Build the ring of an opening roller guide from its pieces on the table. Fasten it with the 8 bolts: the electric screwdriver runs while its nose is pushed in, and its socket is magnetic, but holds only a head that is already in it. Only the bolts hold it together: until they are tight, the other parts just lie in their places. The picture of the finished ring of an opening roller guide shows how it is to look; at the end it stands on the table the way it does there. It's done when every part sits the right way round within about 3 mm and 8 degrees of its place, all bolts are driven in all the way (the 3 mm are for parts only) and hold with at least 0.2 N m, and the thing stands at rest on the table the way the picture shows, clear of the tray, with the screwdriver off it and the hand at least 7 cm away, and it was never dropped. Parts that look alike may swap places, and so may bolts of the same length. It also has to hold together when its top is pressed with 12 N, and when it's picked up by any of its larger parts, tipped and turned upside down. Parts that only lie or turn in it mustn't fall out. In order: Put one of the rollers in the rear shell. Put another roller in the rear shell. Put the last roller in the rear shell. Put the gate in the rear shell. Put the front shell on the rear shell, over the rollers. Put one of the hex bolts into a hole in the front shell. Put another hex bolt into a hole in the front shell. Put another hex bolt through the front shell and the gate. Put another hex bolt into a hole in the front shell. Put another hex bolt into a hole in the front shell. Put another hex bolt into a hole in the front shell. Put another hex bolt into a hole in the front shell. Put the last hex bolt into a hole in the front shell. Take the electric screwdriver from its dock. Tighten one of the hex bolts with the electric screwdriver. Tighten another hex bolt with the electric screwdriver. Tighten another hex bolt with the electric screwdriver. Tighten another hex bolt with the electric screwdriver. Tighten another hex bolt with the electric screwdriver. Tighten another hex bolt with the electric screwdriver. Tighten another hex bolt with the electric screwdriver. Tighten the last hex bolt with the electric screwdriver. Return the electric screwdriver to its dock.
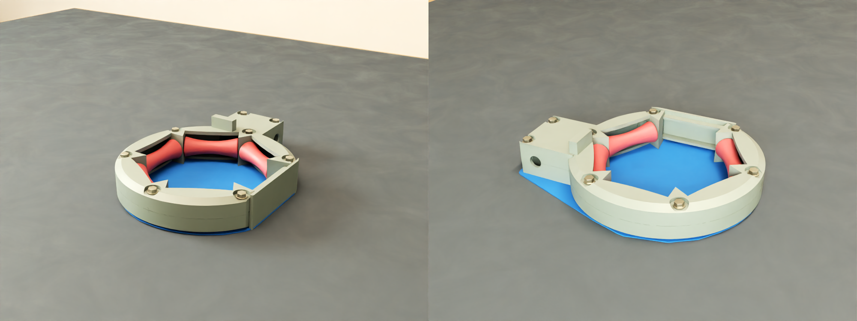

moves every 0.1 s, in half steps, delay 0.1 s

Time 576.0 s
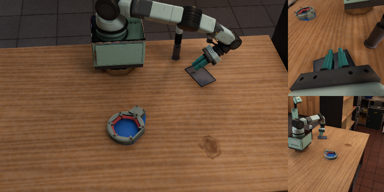C549 R579846605422556471465500594017e563765600

R500516500
R500508500
hold
hold
hold
hold
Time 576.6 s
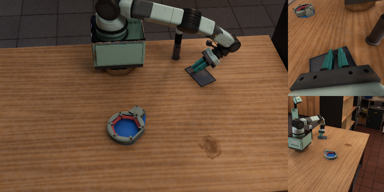C549 R580850606423556471465500594017e563769602

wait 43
R500502500
R500504500
R502508499
R502510499
R500510500
R500508500
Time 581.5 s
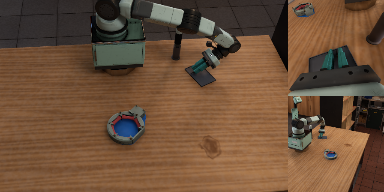C549 R580852606422556471465500594017e563770602

R500508500e499510496
R498506501
R498504501
R500500500
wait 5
R500500500500498500483
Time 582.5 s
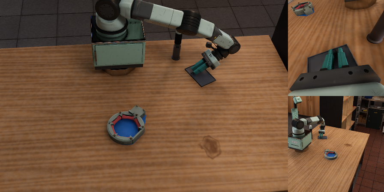C549 R580853606423556471465500594017e563772602

hold
R500500500500500500500
hold
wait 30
R500498500
R499492498
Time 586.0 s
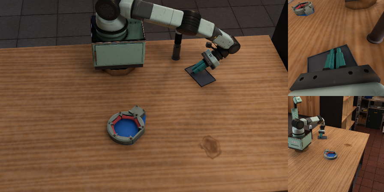C549 R580853606423556471465500594008e563772602

R499482496501500497500
R496468487502504493500
R493458473504508486500
R487454460508510479500
R477454448508512472500
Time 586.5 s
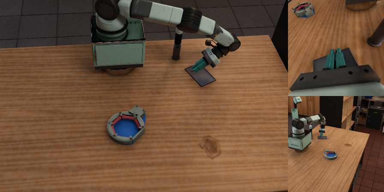C549 R579847603425561473467501594008e562762595

R467464443509514470500
R458474442509516468500
R453484444509516468500e425422408
R449492445511514467500
R447494445511514469500
